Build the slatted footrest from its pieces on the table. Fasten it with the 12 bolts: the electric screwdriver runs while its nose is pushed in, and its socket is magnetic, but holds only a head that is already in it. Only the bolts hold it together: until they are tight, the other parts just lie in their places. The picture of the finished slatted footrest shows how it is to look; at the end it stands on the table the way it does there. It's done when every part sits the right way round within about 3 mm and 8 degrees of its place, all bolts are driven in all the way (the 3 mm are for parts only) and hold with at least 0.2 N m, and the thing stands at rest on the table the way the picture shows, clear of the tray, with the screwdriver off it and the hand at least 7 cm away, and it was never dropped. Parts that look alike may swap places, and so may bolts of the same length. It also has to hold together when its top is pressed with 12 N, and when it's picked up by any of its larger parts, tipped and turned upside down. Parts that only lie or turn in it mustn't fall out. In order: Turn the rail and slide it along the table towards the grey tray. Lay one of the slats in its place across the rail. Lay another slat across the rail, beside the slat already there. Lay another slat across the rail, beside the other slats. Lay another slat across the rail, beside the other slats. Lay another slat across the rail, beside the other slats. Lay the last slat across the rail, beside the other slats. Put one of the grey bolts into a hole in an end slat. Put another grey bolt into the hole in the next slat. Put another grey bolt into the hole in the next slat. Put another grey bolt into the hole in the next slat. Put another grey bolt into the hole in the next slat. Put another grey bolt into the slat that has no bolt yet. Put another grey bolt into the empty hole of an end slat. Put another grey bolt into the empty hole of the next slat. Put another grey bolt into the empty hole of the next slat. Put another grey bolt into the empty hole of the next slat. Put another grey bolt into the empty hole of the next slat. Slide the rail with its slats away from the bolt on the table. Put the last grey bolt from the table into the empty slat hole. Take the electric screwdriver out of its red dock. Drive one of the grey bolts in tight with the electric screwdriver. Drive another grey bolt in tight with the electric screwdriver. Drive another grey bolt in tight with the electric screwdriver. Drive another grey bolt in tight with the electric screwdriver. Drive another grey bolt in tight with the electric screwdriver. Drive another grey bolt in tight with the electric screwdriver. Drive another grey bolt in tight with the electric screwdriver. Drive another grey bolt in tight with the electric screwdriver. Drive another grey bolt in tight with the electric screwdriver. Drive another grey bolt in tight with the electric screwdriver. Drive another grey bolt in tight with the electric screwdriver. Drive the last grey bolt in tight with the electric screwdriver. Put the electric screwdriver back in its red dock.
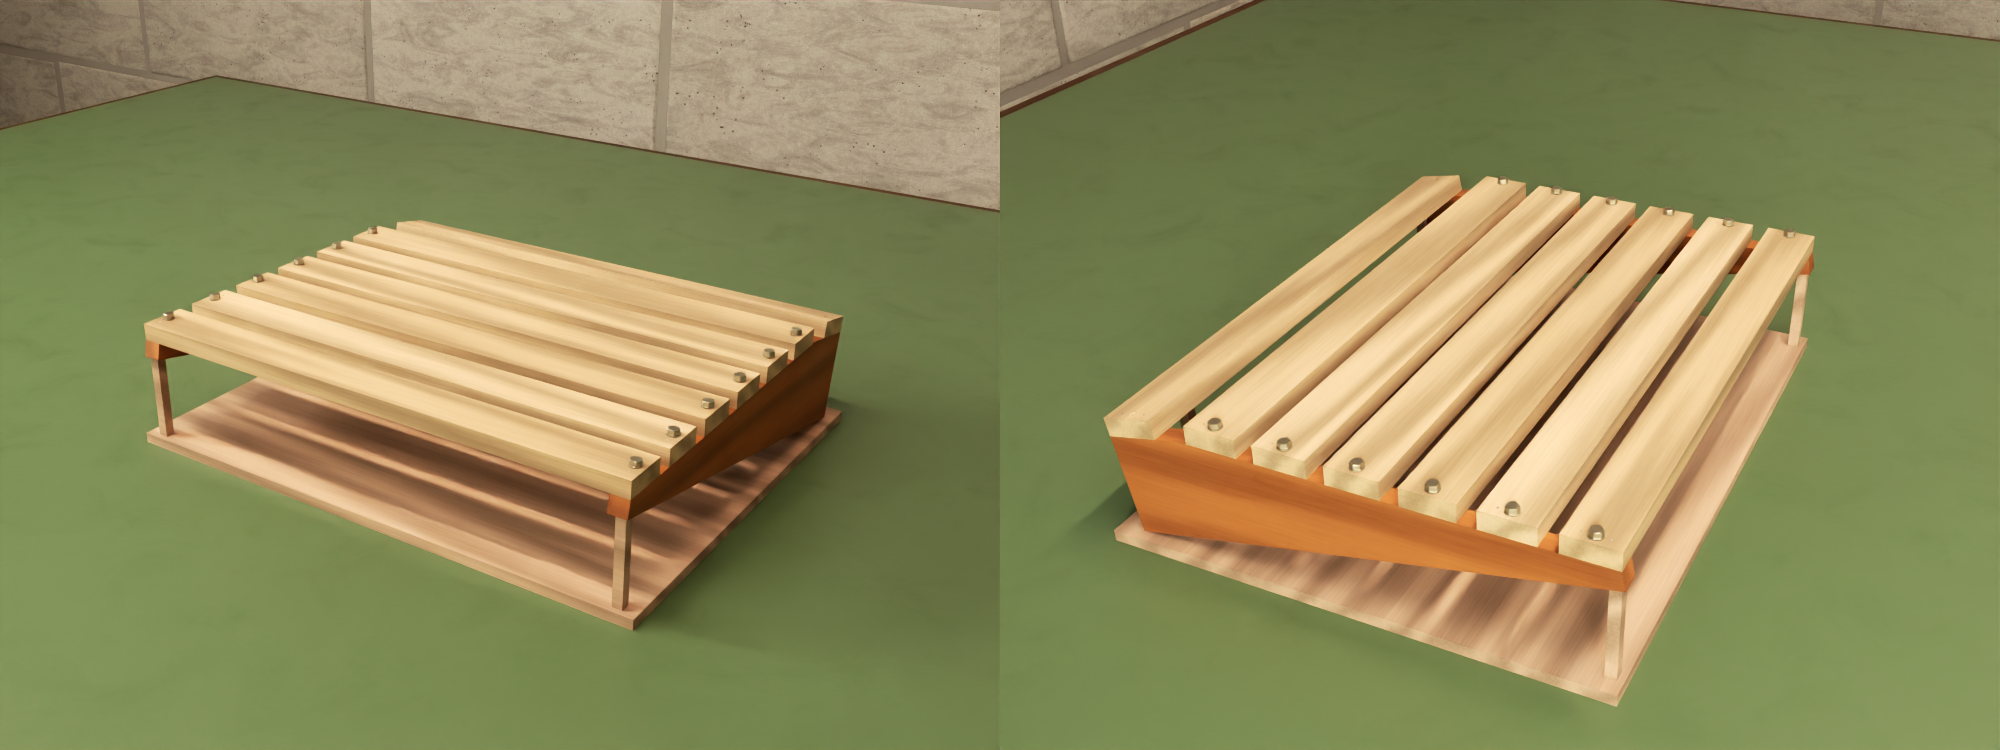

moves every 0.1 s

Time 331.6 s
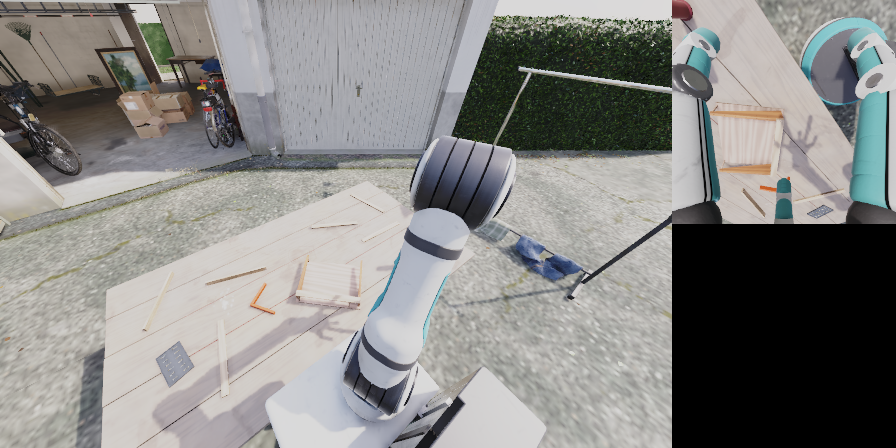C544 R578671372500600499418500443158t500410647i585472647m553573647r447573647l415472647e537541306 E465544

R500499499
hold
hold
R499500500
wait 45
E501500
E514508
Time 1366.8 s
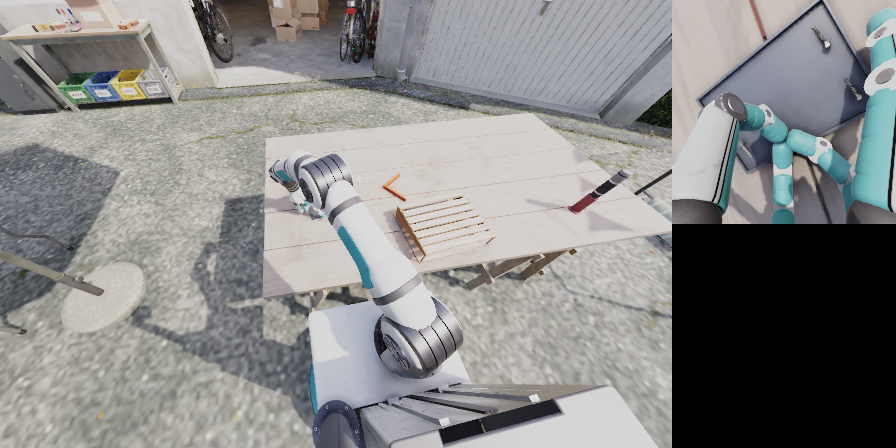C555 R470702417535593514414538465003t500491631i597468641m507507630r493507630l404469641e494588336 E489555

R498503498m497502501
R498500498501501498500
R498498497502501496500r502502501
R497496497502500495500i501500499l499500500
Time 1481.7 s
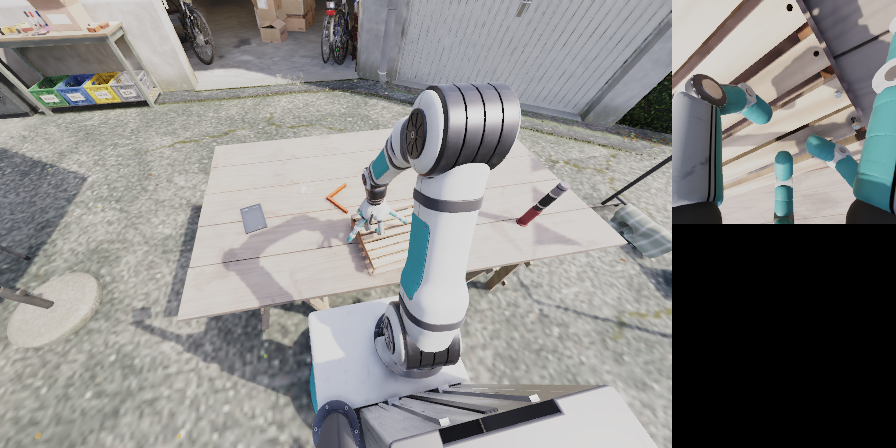C555 R537682372511599499473504596042t500470633i613463629m517523633r483523633l388464630e535541308 E489555

R500511499
R500507499
R501505499
hold
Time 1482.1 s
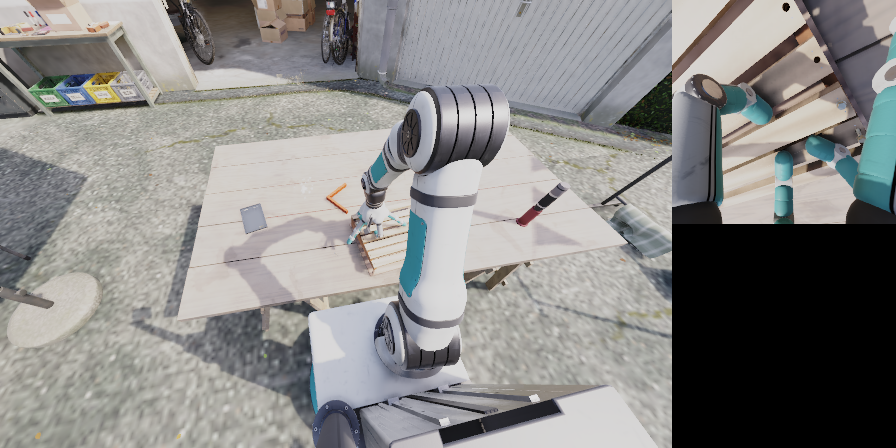C555 R537685372511599499473504596042t500470633i613463629m517523632r483523633l388464630e535542311 E489555

hold
Rm500501502
R501501499
hold
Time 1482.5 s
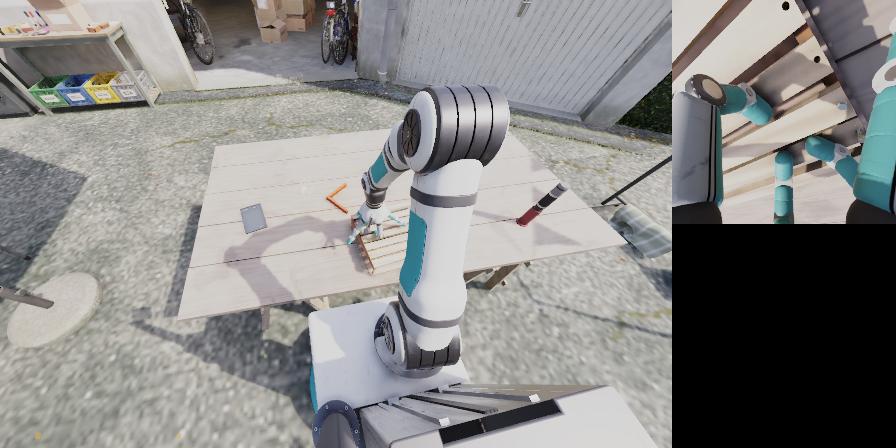C555 R537686372511599499473504596042t500470633i613463629m517522631r483523633l388464630e535542311 E489555

Rm501502502
Rm501502503
hold
Rm501503503
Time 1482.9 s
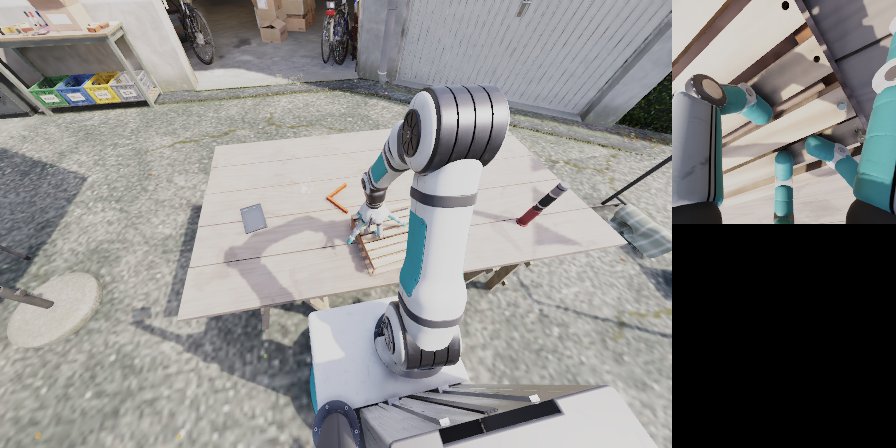C555 R537686372511599499473504596041t500470633i613463629m517522632r483523633l388464630e535542311 E489555

hold
Rm501503503
hold
Rm501504503
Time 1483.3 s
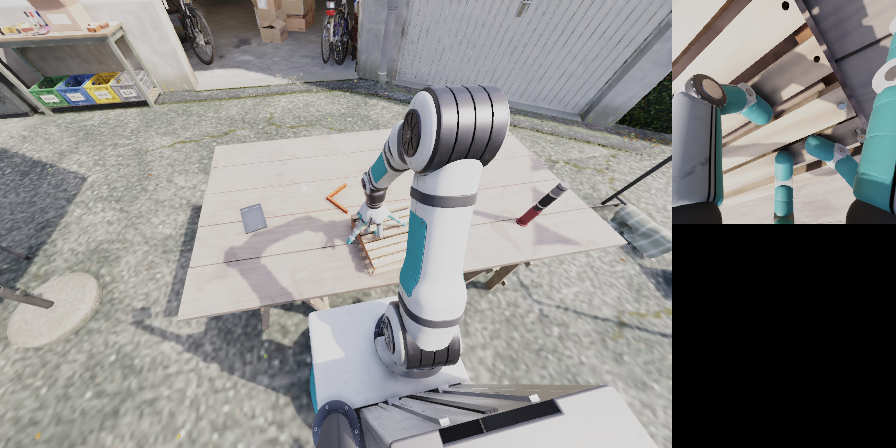C555 R537685372511599499473504596041t500470633i613463629m517522632r483523633l388464630e535542311 E489555

hold
Rm502504504
hold
hold
hold
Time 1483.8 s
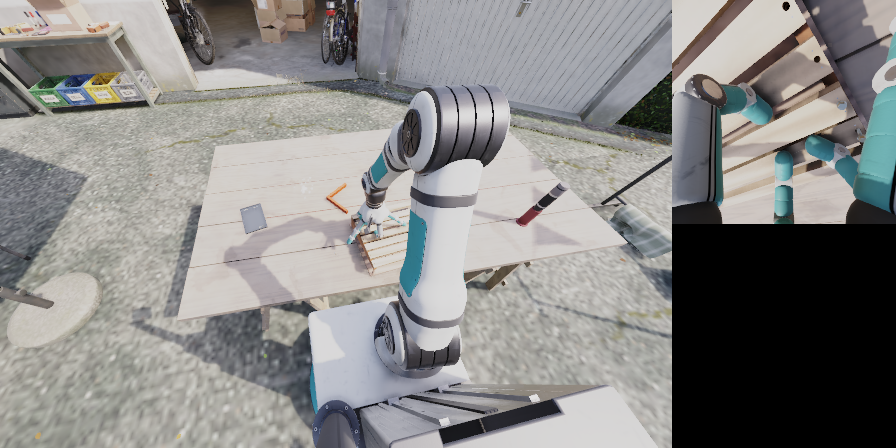C555 R537685372511599499472504596042t500470633i613463629m517523632r483523633l388464630e535542311 E489555

hold
Rm502504503
hold
Rm502505503
hold
hold
Rm502505504
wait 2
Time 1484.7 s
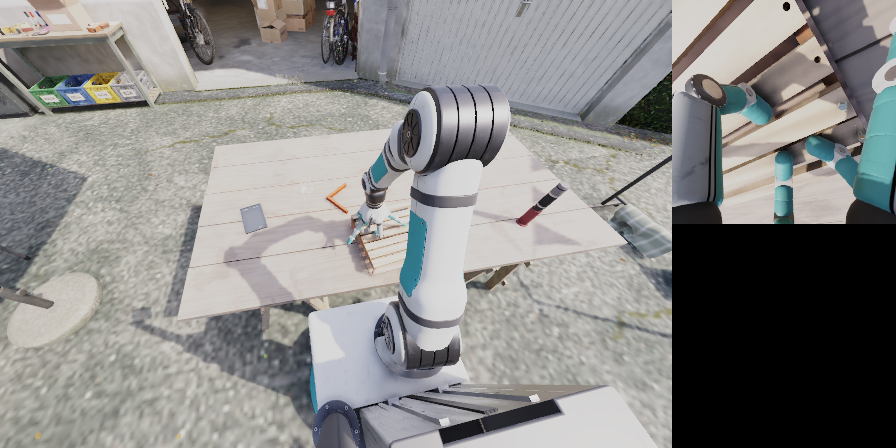C555 R537685372511599499472504596042t500470633i613463629m517523632r483523633l388464630e535542311 E489555

hold
hold
hold
Rm502506504
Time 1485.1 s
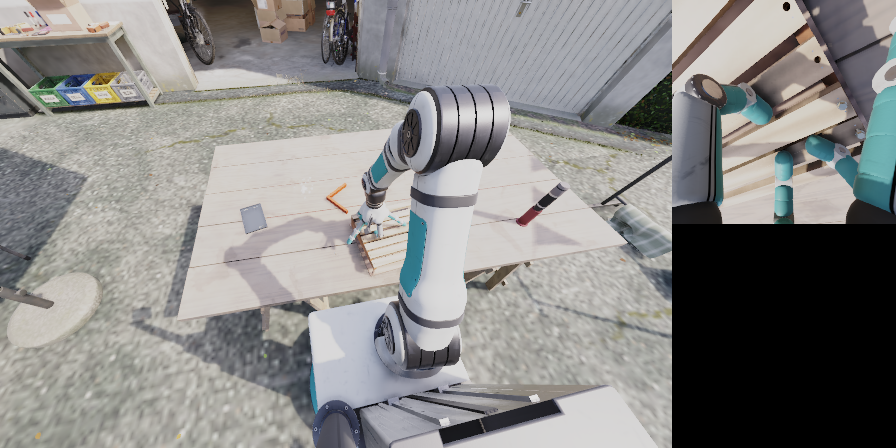C555 R537685372511599499472504596042t500470633i613463629m517523632r483523633l388464630e535542311 E489555

hold
hold
Rm503506504
hold
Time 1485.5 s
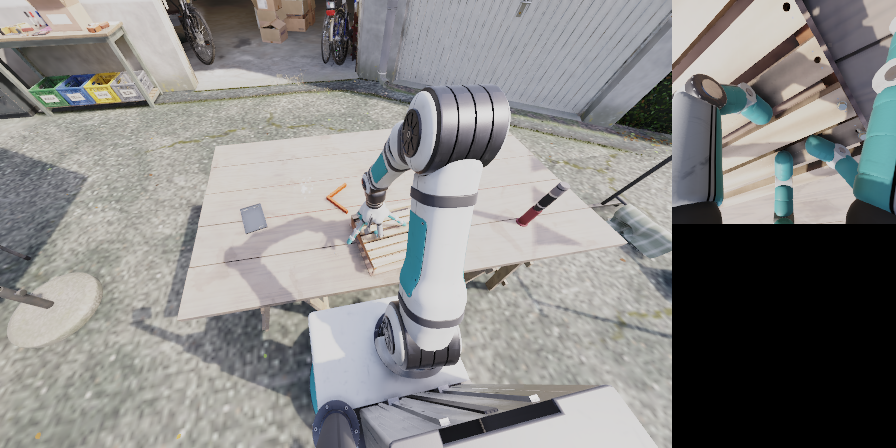C555 R537685372511599499472504596042t500470633i613463629m517523632r483523633l388464630e535542311 E489555

hold
R502501499501500502500
R503500499502500504500
R504500498502500503500m503506504
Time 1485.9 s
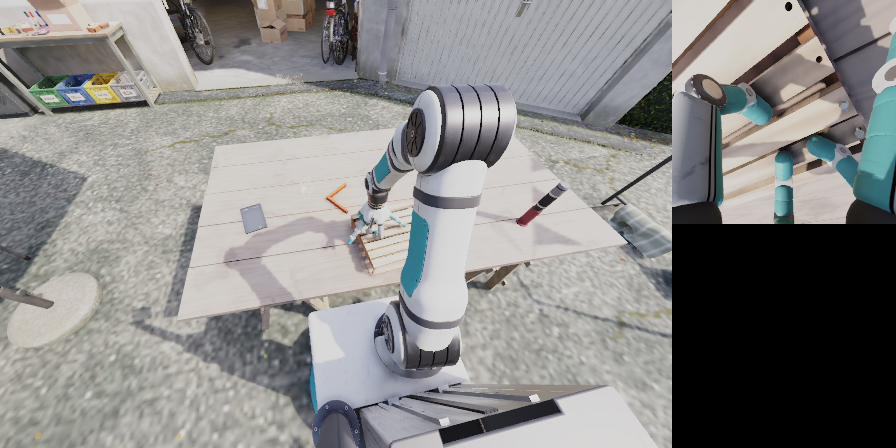C555 R537685372507600501472501596043t500470633i613463629m518525634r483523633l388464630e536542310 E489555

R503501497
R502501496m501504503
Rm501503502
R502502497m501501502
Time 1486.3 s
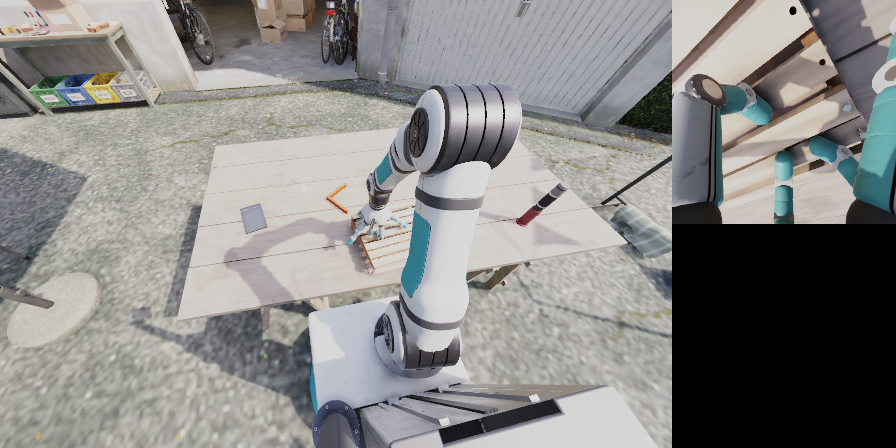C555 R538685371507600502472500596045t500471633i613463629m518527634r483523633l388464630e537541309 E489555

R502502497
Rm500499501
R502502497m500498501
hold
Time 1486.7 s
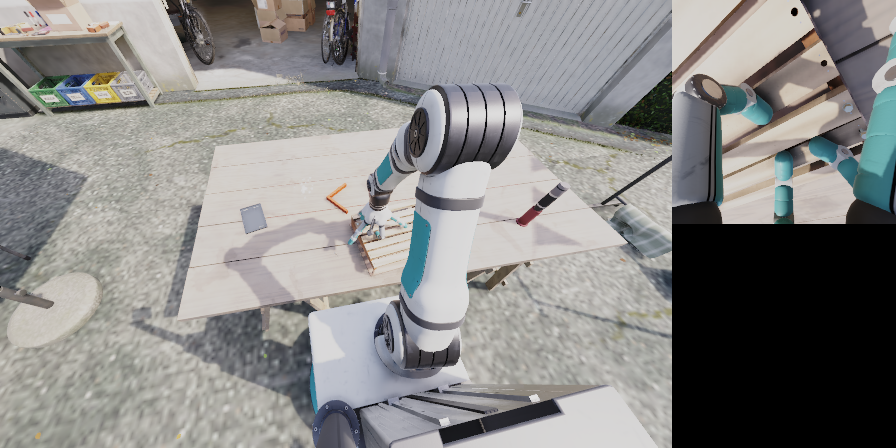C555 R538685371506600502472500596044t500471633i613463629m518527634r483523633l388464630e537541309 E489555

R501501497m500497501
R501501496
Rm500497500
hold
